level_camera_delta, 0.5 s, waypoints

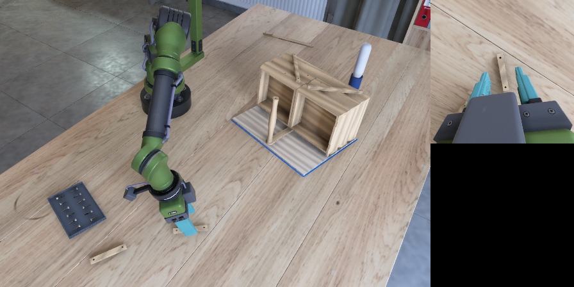R -58 726 497, 30 95 4, 13 0 -99, 49. Camera 1533, 0 69 72, 100 -1 0

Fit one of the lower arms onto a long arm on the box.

R494512498505501464492
